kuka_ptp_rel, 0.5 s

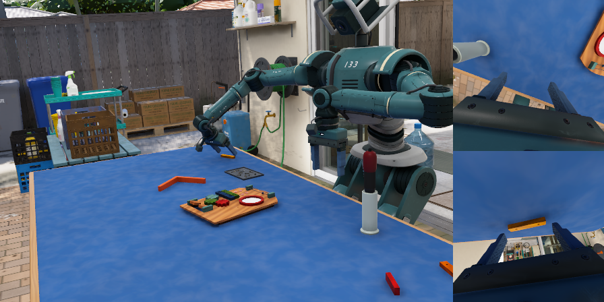R joints 86 66 -124 65 -92 94 -23, 312 -600 31, -61 -26 -74, 39 -92 0, 94. L joints 75 62 -78 133 -96 93 82, 330 221 142, 0 0 -100, 21 -98 0, 85. Torso joints 357. Base. Camera 1080 1294 520, -37 -90 -23, -92 39 -7

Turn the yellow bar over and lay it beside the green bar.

R: PTP_REL {A1 -2.77, A2 -2.39, A3 -0.10, A4 -2.99, A5 0.95, A6 -0.80, A7 -0.24}
